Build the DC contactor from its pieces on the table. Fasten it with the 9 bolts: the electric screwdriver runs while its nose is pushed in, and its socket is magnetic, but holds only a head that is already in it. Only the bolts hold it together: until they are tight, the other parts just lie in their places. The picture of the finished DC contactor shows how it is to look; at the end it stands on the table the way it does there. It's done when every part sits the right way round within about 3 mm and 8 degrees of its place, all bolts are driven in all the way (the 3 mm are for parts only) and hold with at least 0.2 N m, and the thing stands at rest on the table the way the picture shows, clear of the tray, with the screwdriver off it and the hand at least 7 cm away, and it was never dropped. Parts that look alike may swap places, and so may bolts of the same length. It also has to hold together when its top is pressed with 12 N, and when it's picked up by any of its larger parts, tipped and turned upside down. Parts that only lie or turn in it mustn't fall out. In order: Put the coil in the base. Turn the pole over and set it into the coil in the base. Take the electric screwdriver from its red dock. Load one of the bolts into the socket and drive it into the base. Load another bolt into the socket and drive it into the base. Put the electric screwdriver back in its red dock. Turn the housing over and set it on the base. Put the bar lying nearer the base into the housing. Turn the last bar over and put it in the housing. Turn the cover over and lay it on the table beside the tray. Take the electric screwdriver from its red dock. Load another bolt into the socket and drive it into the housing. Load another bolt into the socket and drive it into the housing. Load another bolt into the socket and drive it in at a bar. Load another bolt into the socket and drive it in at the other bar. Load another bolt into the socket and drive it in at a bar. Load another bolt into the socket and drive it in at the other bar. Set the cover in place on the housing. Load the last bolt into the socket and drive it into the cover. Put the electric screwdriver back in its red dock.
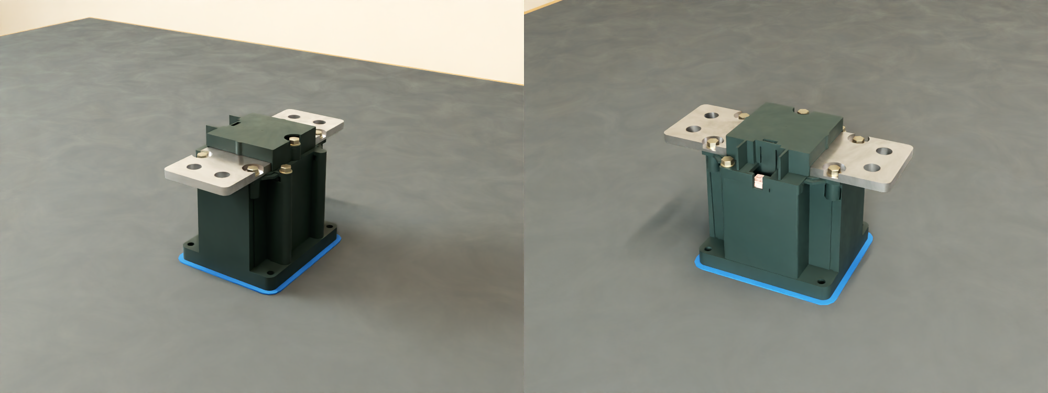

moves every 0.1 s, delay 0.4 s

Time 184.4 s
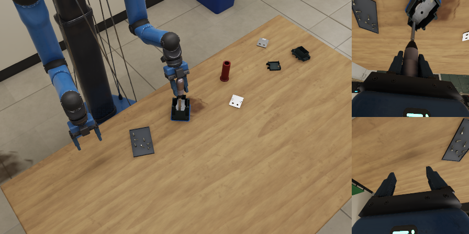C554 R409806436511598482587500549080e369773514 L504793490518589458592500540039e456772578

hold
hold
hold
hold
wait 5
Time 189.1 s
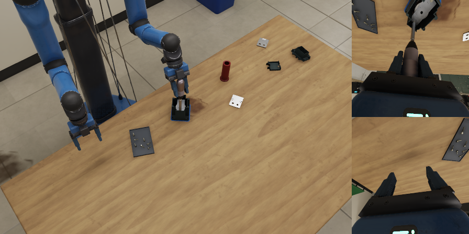C554 R410807436510598482587500549080e369773514 L505794490519589458592500540039e455772578

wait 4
L499500501
L500502501
L500503500
L500503501
L499503501
L499503501
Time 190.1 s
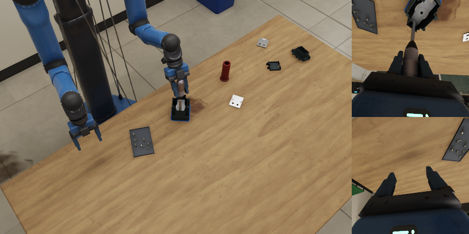C554 R410807436510598482587500549080e369773514 L505795490519589458592500540039e455772578

L499504501
L499505501
L500506501
L500506501
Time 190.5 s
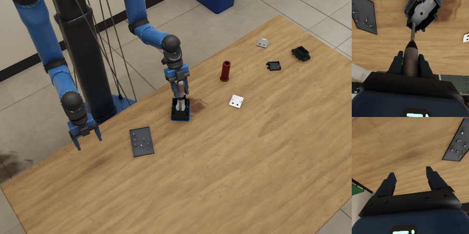C554 R409806436510598482587500549080e369773514 L505796490519589458592500540039e455772578

hold
L500505500
L500505500
hold
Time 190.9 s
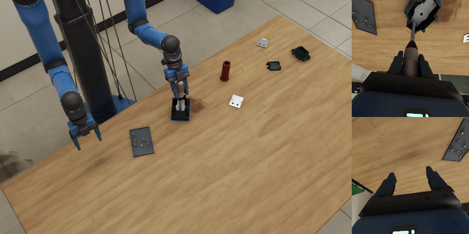C554 R409806436511598482587500549080e369773514 L505797490519588457592500540039e455773579

L499505500
hold
hold
L500505500
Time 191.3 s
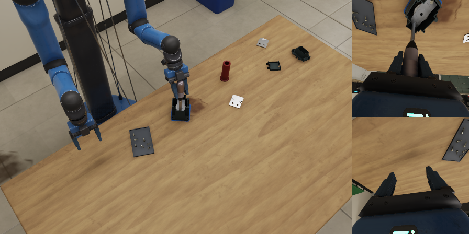C554 R409806436511598482587500549080e369773514 L505797490519588457592500540039e455773579

hold
L500505500
hold
hold
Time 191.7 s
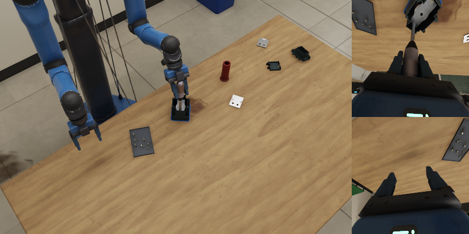C554 R409806436511598482587500549080e369773514 L505797490519588457591500540039e455773579

hold
L500505500
hold
L500505500
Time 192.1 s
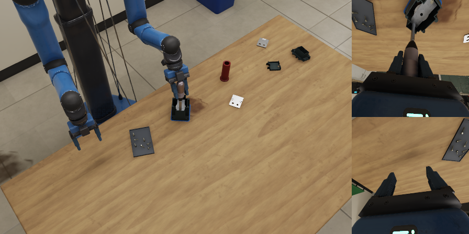C554 R409806436511598482587500549080e369773514 L505797490519588457591500540039e455773579

hold
hold
hold
L500505500
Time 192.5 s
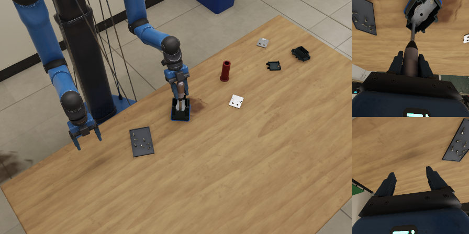C554 R409806436511598482587500549080e369773514 L505798490519589457591500540039e455773579

hold
hold
L500505500
hold
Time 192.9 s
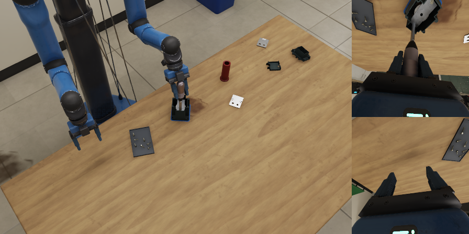C554 R409806436511598482587500549080e369773514 L505798490519589458591500540039e455773579

hold
L500505500
hold
hold
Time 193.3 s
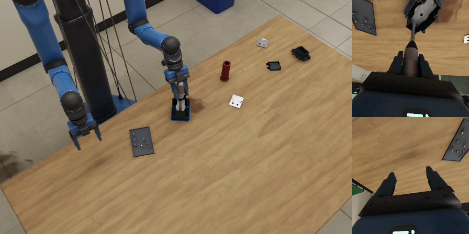C554 R409806436511598482587500549080e369773514 L505798490519589458591500540039e455773579

hold
hold
L499505500
hold
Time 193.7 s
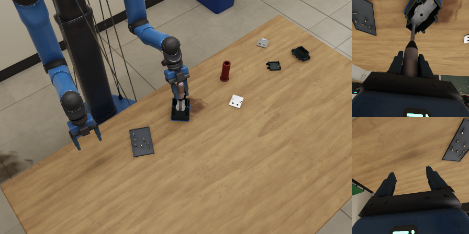C554 R409806436511598482587500549080e369773514 L505798490519589458591500540039e455773579

hold
hold
hold
L500504500
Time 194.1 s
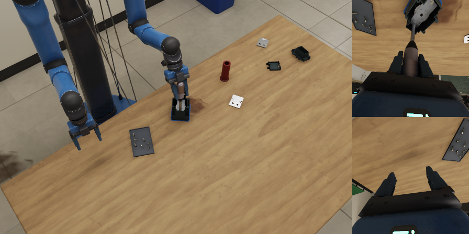C554 R409806436511598482587500549080e369773514 L505798490519589458591500541039e455773579

hold
hold
hold
hold
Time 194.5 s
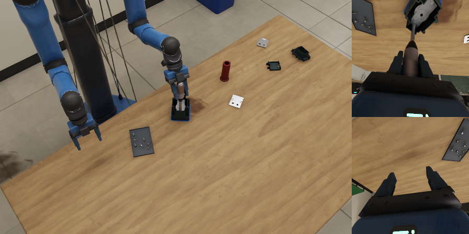C554 R409806436511598482587500549080e369773514 L505798490519589458591500540039e455773579

hold
hold
hold
hold
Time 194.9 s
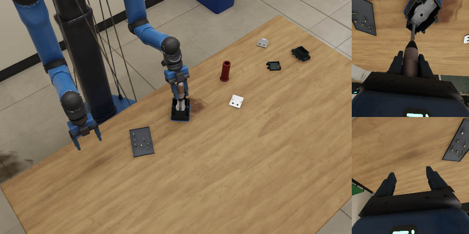C554 R409806436511598482587500549080e369773514 L505798490519589458591500540039e455773579

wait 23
L500503500
L500500500
L500497500
L499491500
L499482501
L500473502
L503470505500499500500
L510471510500496499500
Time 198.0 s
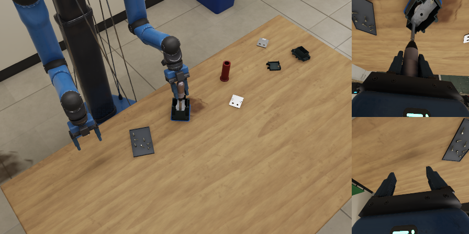C554 R409807436510598482587500549080e369773514 L505798490519589458592500540039e455773579

L518477518499493499500
L525484527499490500500
L531490534500488500500
L533492537500487499500
